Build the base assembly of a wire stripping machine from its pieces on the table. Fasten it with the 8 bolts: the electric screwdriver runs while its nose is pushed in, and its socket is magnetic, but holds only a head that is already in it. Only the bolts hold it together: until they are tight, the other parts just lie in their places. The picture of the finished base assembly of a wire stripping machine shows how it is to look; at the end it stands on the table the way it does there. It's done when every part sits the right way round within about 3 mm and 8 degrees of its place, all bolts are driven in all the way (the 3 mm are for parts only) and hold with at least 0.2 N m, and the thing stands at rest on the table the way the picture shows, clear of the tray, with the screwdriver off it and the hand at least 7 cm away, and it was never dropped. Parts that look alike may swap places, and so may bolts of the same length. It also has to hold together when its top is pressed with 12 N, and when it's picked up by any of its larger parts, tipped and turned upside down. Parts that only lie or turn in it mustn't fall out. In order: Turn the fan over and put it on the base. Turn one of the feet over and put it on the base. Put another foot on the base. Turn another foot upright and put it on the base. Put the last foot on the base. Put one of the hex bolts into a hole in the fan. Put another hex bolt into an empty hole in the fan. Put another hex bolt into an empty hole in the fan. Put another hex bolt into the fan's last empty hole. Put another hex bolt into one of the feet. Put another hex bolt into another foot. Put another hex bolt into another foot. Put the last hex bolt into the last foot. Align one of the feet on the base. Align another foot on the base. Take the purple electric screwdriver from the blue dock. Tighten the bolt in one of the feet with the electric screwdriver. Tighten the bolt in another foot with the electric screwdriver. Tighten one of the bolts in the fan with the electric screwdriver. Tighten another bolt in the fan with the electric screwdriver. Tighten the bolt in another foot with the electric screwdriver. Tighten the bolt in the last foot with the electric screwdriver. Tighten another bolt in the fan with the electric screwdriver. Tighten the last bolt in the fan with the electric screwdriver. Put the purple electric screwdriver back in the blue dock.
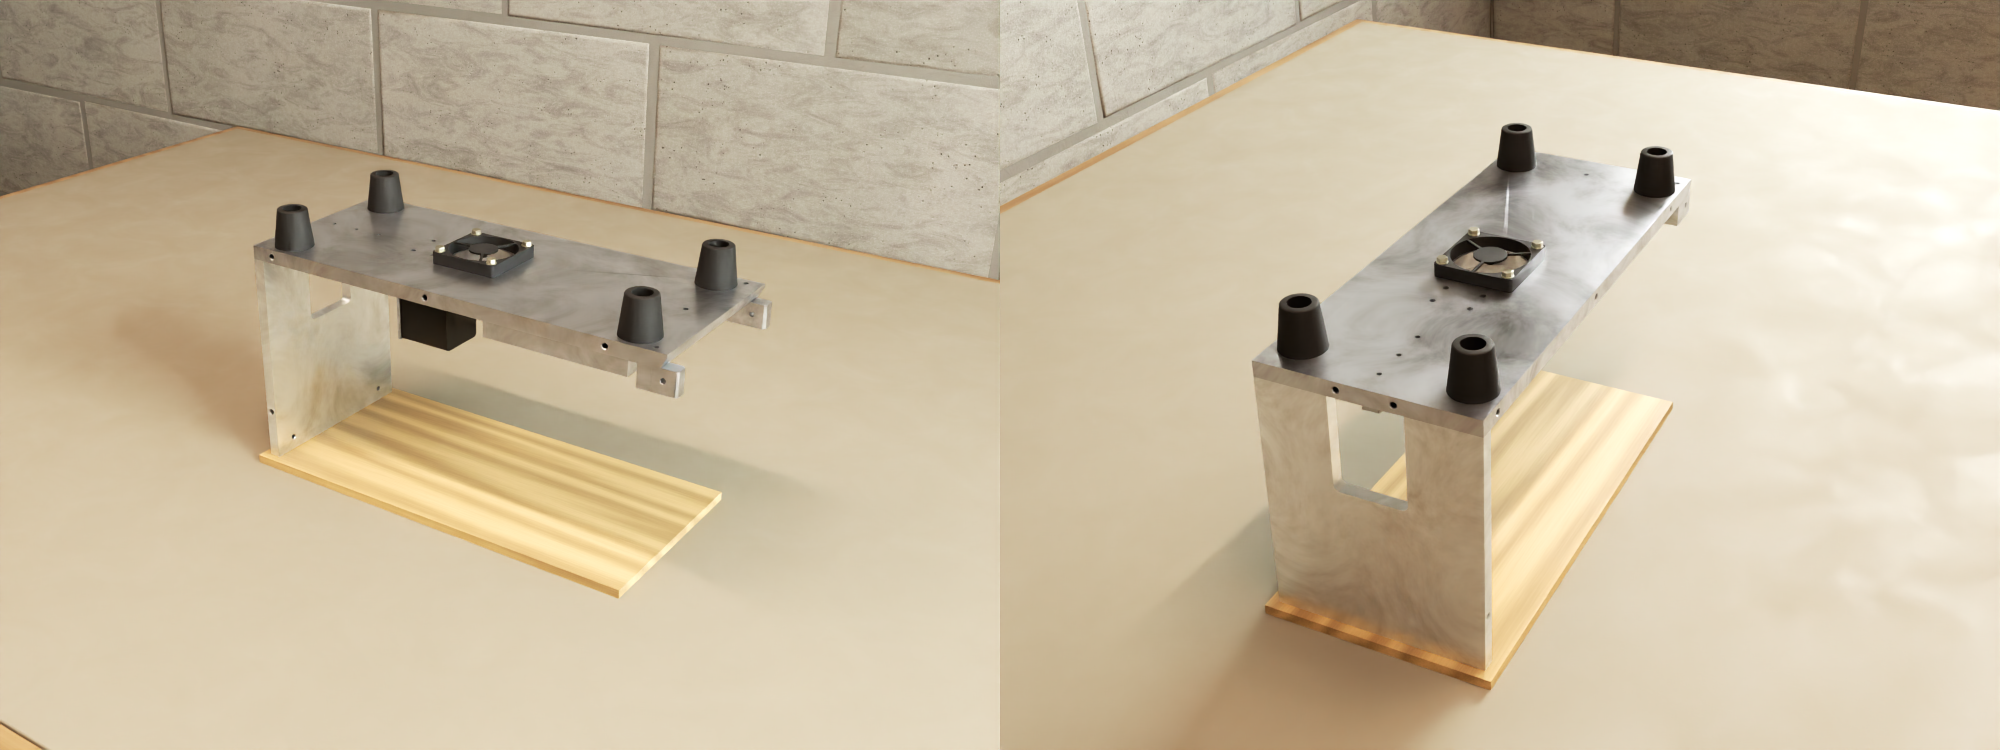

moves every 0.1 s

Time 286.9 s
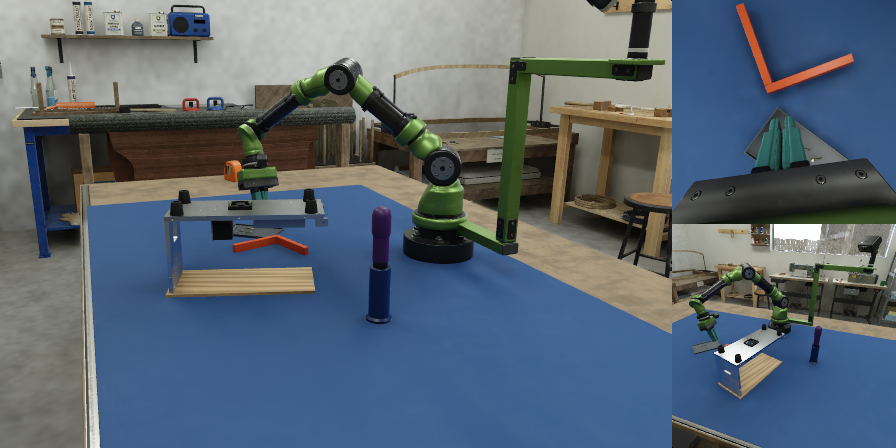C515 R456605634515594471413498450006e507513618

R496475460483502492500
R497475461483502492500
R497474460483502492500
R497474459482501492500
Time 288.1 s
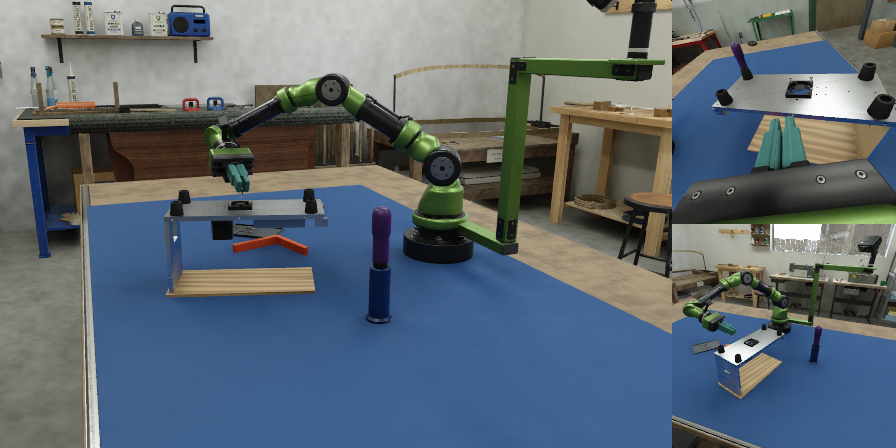C515 R452571580538536415409498458006e501521617

R495480461483502492500
R495485462484502492500
R495493467486502493500
R496501474489501495500
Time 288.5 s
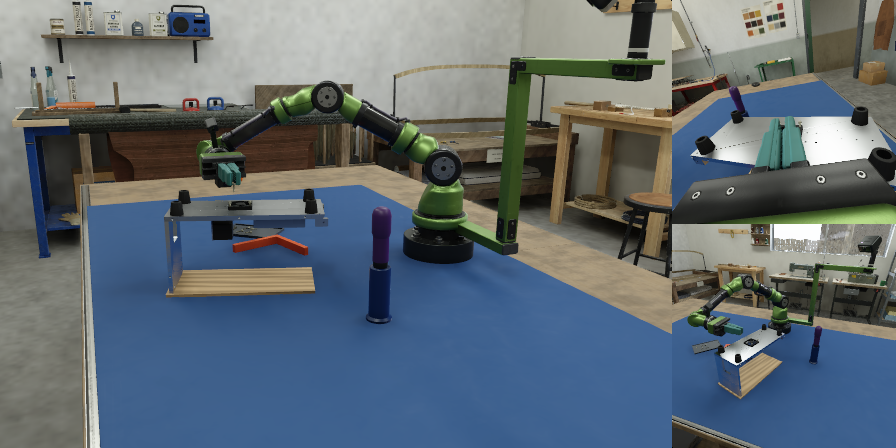C515 R450563563539509408408499461006e498525613

R497507485493501497500
R499509494
R500507499
R500503500500500500500
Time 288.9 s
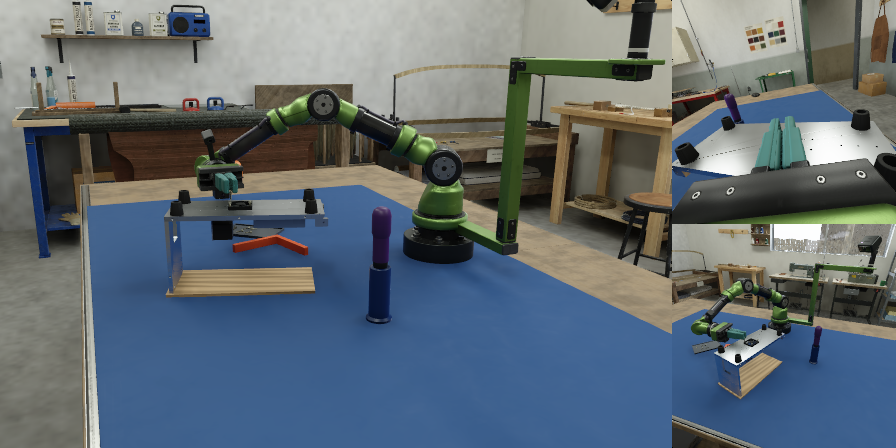C515 R450566557538499408408500462006e496528611

hold
hold
hold
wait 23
R500500500499500500500
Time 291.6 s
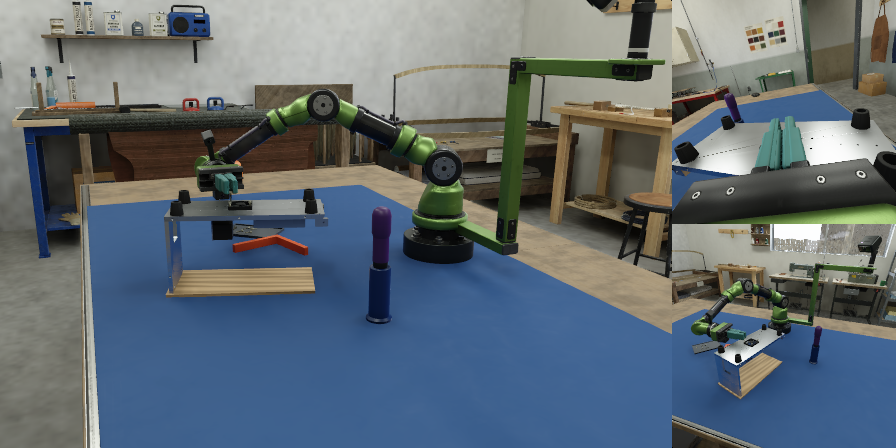C515 R449566557538499408408500462006e496529611

R500501501
R500502501
R500502500
hold
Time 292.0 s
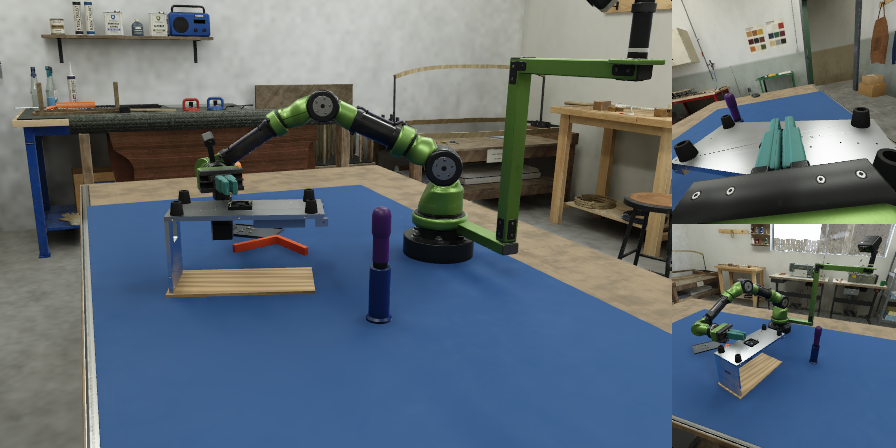C515 R449567557538498408408500462006e495529611

hold
hold
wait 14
R500502500
R501505499502499499500
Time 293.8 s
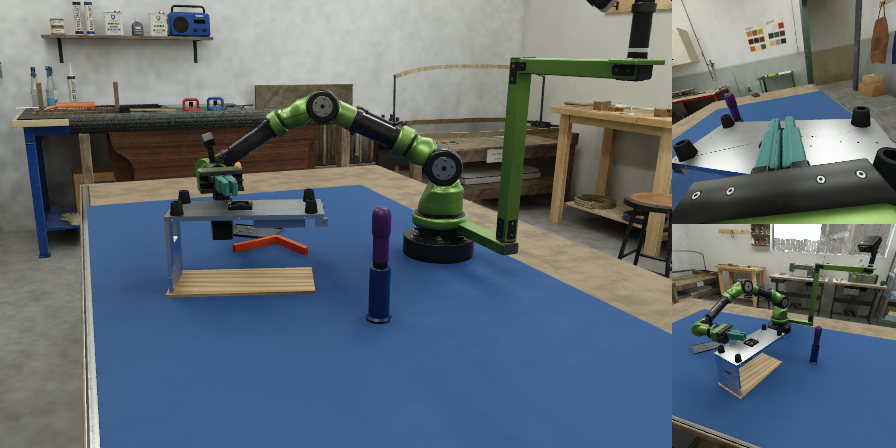C515 R449567557538498408408500462006e495529611

R501506499
R500505500501500500508
R499503500500500500500
hold
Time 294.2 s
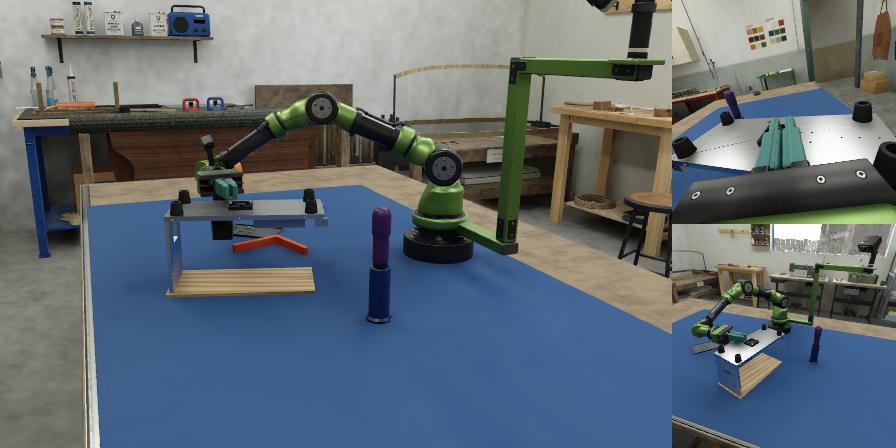C515 R450569557539500408408501461006e495530611

hold
hold
hold
hold
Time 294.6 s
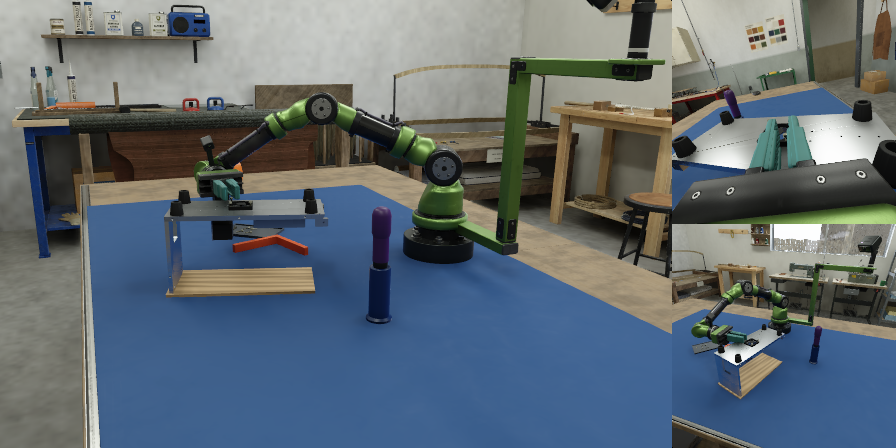C515 R450569557539500408408501461014e495531611

hold
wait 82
R500499501
R501494503501500501500
R501490507502499503500
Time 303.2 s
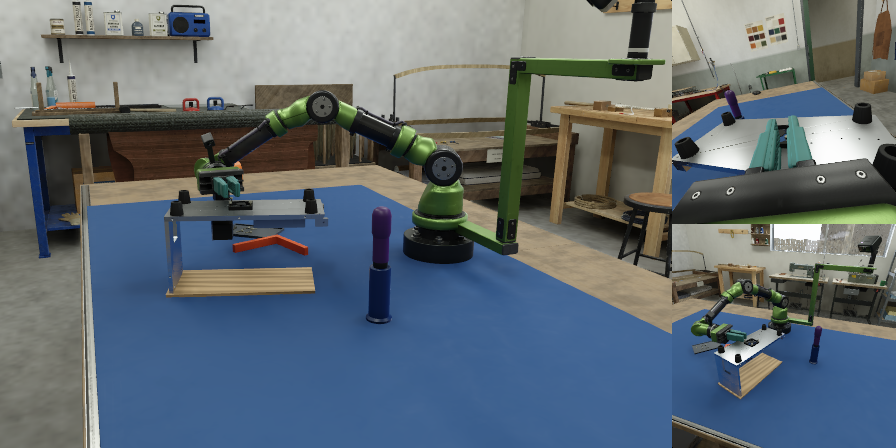C515 R450567558539501408408500461014e495530611

R501495516505497507500
R501502524509496511500
R501506527510495513500
R501509528510494514500
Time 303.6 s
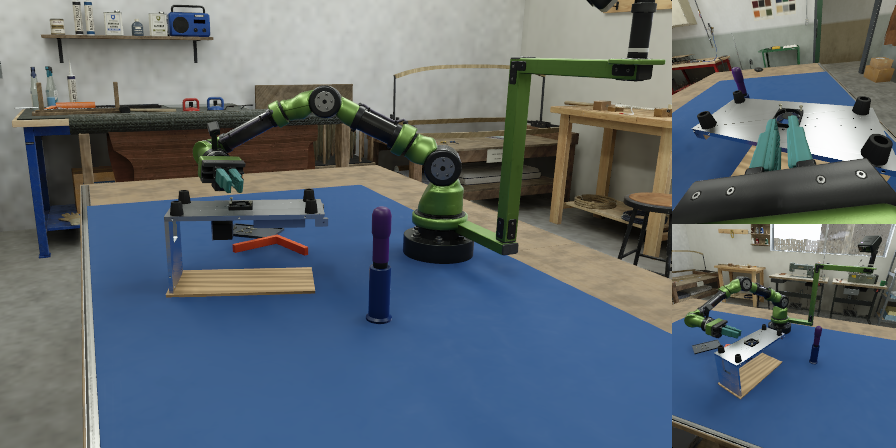C515 R450568568543520412412490454014e497527615

R502512529510495514500
R502515528511495514500
R502517528511494514500
R502518529511493513500e502497502
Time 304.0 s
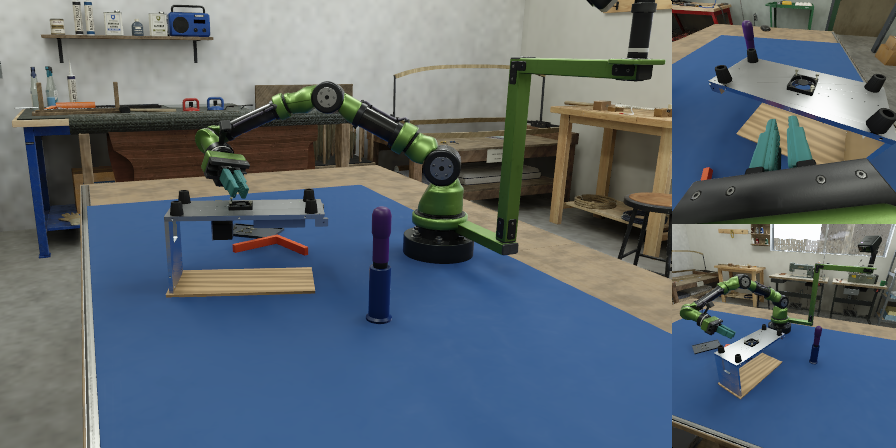C515 R450575581543542421419479445014e499525619

R501518530510492513500
R501517529510491513500
R500516530510491512500
R499516530510490512500
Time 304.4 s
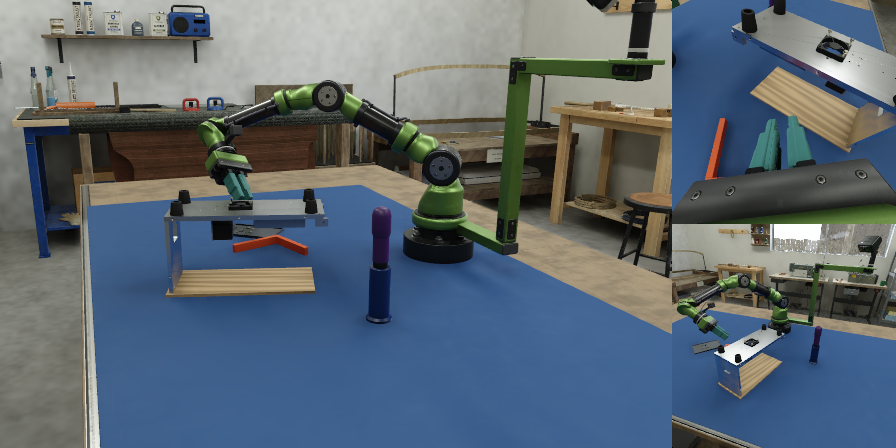C515 R450583595543562434432474431014e499524621

R499516531510489512500
R499514531510489511500
R500514531510489511500
R501515532510489510500
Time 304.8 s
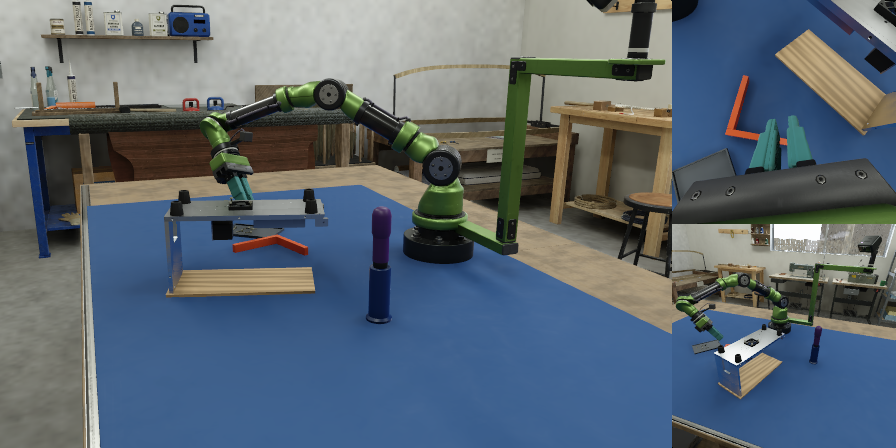C515 R450589607541576450448474419014e500523622

R501515532510488510500
R501515531510487510500
R500514530510487509500
R500514530510487508500
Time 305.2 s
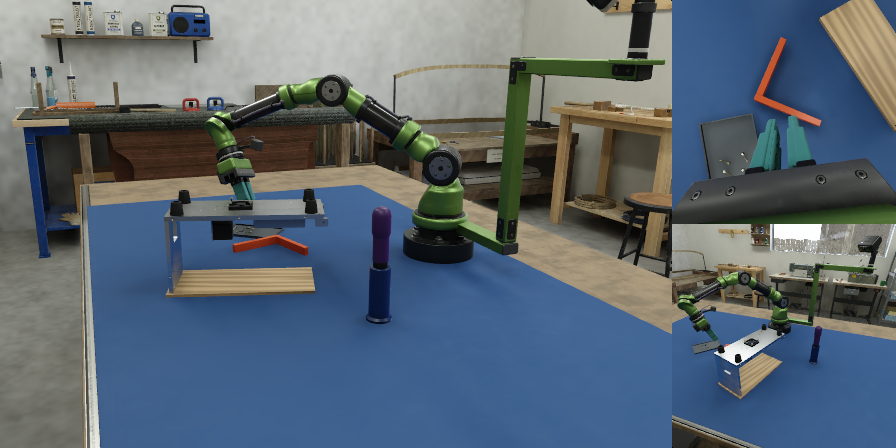C515 R450596622535589472471482406014e502521623

R500514530510487507500
R500513531510486507500
R499514530509486507500
R499516527509488507500
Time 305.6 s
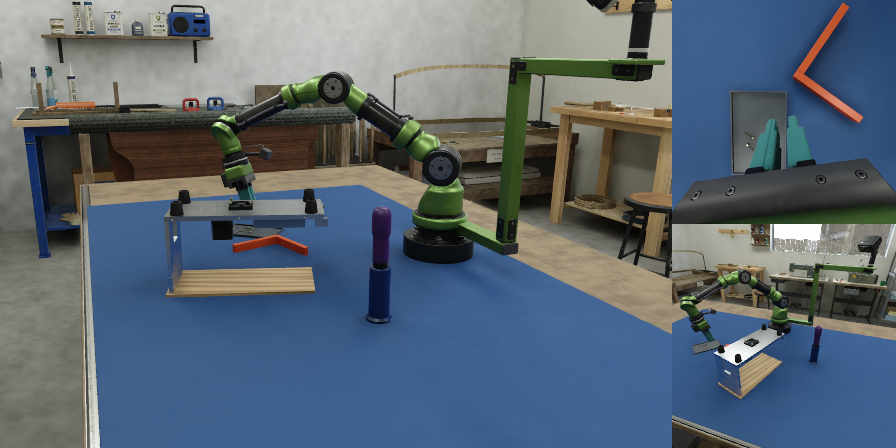C515 R449603636529595491493493401014e503519623

R499518521507490506500
R500519516505493504500
R500517509503496502500
R500513503
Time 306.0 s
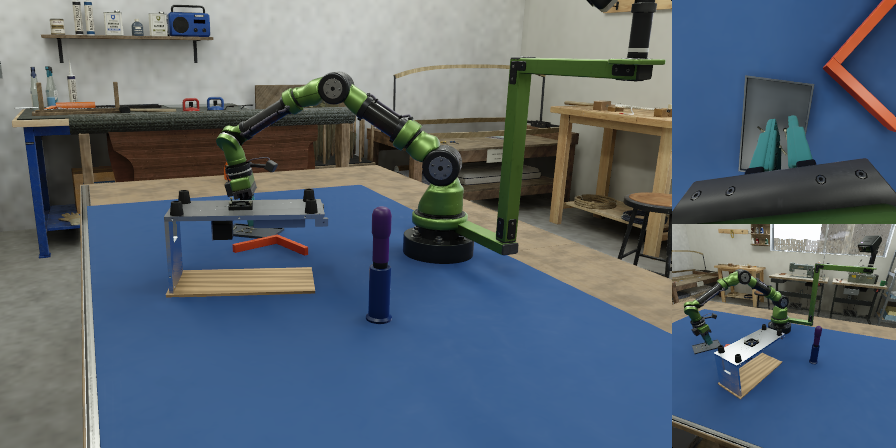C515 R449609641524597500502500400014e503519623

R500507500
hold
hold
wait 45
R500502500
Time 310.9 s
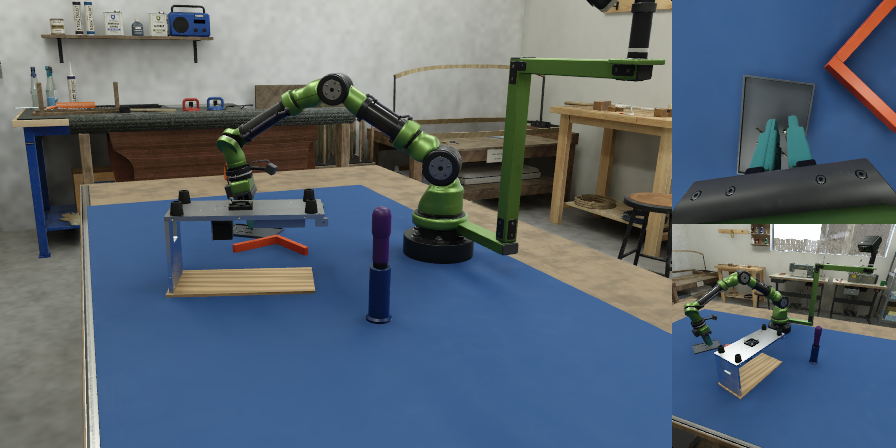C515 R449611641524597500502500400014e502520624

R501505501500499500500
R501507501
R500506501500499500500
R500505500
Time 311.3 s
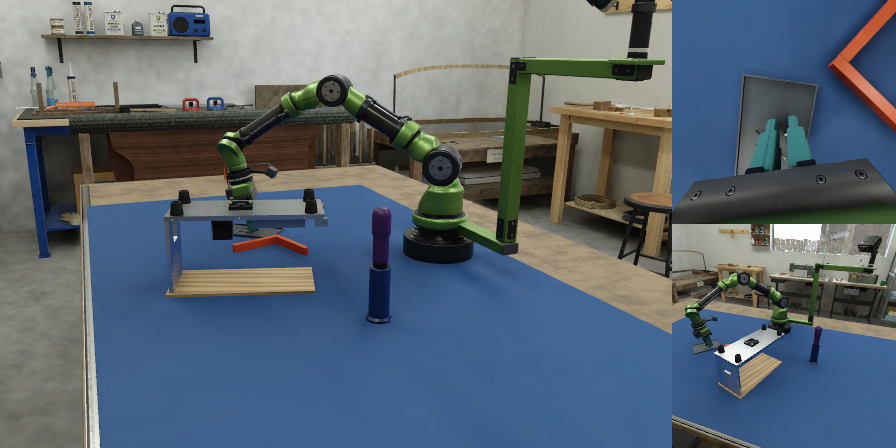C515 R449614642524597500503500400014e502521624

R500503500500499500500
R500502500
R500501500
hold
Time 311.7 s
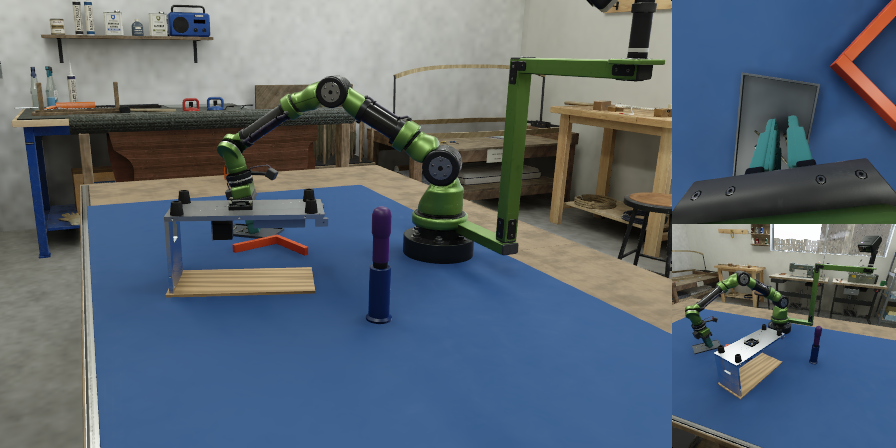C515 R449615642524597501504500400014e502522624

R500500500500500500492
hold
hold
hold
hold
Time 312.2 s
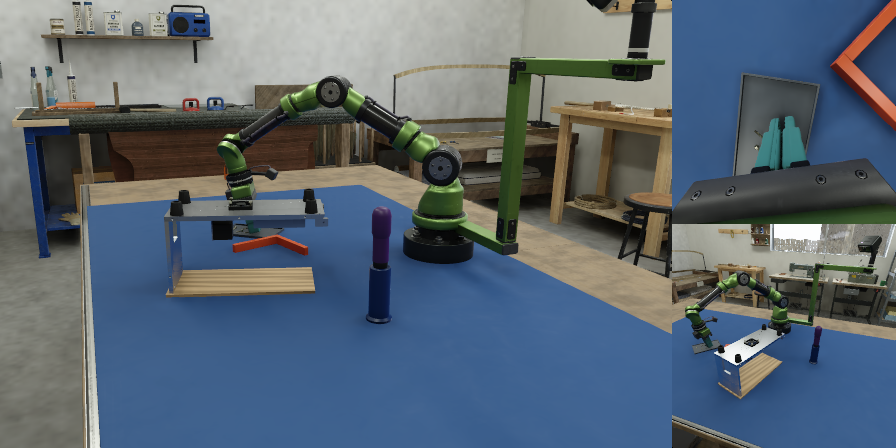C515 R449615642524597501504500400006e502522624

hold
R500499500
R500496500500500500497
R500492499
R500490499
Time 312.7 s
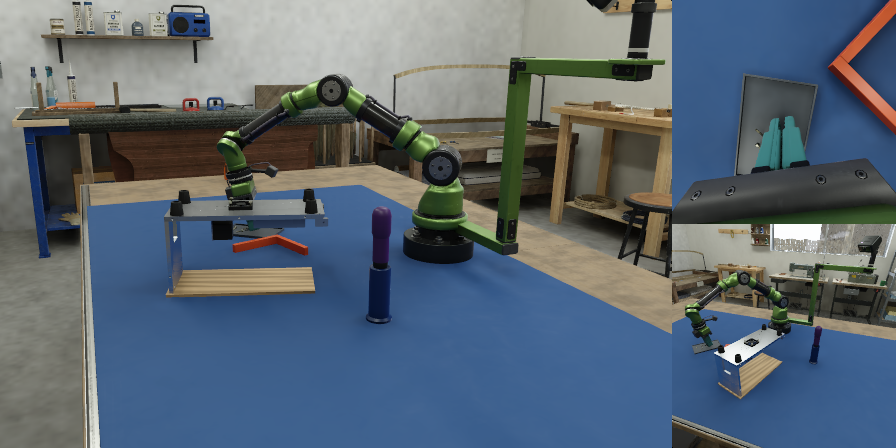C515 R449612642524597501504500400006e502521624

R500491499
R500495500500500500506
R500498500
hold
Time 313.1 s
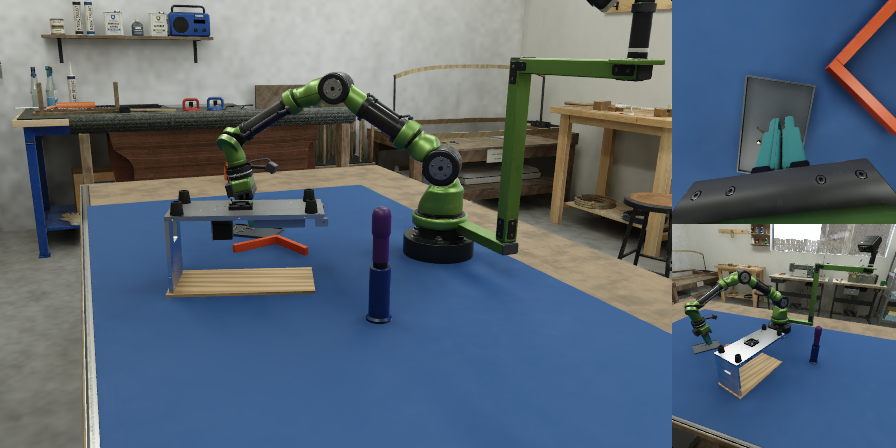C515 R449610642524597501504500400006e503520623

hold
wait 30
R500499498499501499500
R501496493498503498500
R502492486496506496500
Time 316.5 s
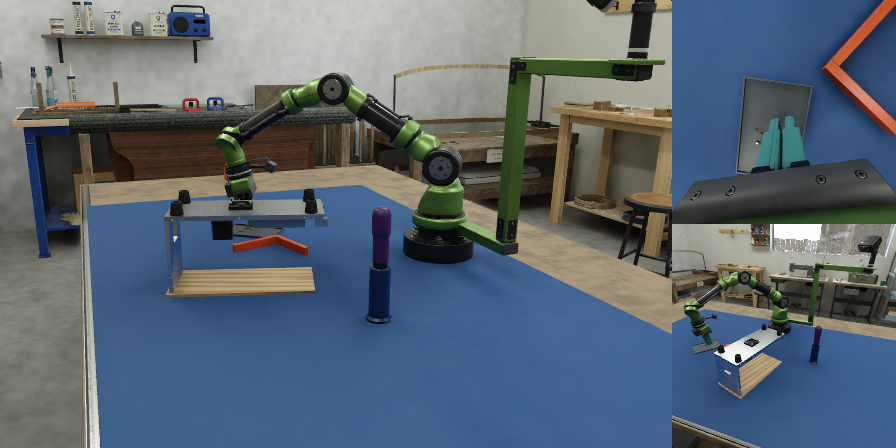C515 R450610640526597499502498400006e503520623

R504487479493509493500
R505485474491511491500
R505483472490512491500
R505483471489512491500
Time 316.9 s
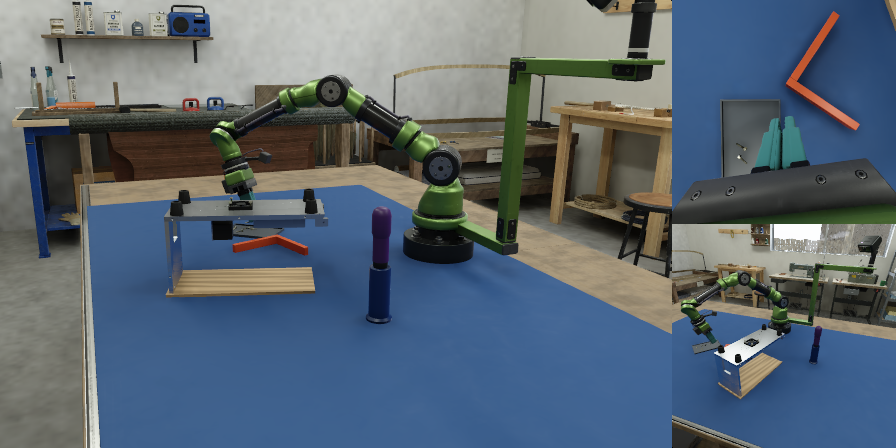C515 R452603630535592482485487402006e502521623

R504483470489512490500
R503482470490512490500
R503481469490512490500
R503481469490511489500
